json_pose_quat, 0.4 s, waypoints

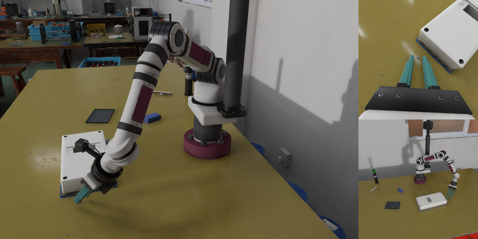R 418 227 791, 47 -44 -77, -68 -74 1, 22. Camera 314 918 1303, -20 -89 -41, -97 22 0
{"arm": {"position": [0.418, 0.227, 0.791], "rotation": [0.129, 0.876, -0.339, 0.316], "gripper": 0.022}}

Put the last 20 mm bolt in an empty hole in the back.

{"arm": {"position": [0.424, 0.221, 0.793], "rotation": [0.043, 0.925, -0.362, 0.104]}}
